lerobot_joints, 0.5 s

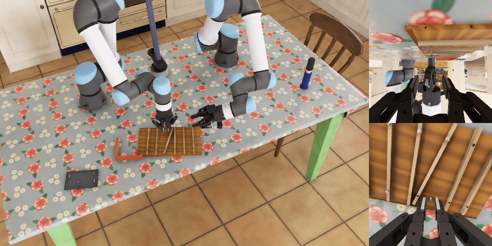R joints 18 12 125 138 90 -152, 453 -153 808, 1 0 -100, -18 -98 0, 16. L joints 10 32 105 104 26 54, 512 -17 853, -39 -84 -37, 90 -43 1, 48. Camera 1603 -565 2151, -62 28 -73, 42 91 -1
{"right_j1.pos": 18.0, "right_j2.pos": 12.3, "right_j3.pos": 125.4, "right_j4.pos": 137.9, "right_j5.pos": 90.1, "right_j6.pos": -151.8, "right_grip.pos": 19, "left_j1.pos": 10.3, "left_j2.pos": 32.3, "left_j3.pos": 104.6, "left_j4.pos": 104.5, "left_j5.pos": 26.4, "left_j6.pos": 54.4, "left_grip.pos": 56}

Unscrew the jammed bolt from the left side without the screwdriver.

{"right_j1.pos": 18.2, "right_j2.pos": 12.5, "right_j3.pos": 125.3, "right_j4.pos": 137.9, "right_j5.pos": 90.5, "right_j6.pos": -151.7, "right_grip.pos": 14, "left_j1.pos": 10.3, "left_j2.pos": 32.4, "left_j3.pos": 104.6, "left_j4.pos": 104.3, "left_j5.pos": 26.4, "left_j6.pos": 54.3, "left_grip.pos": 56}
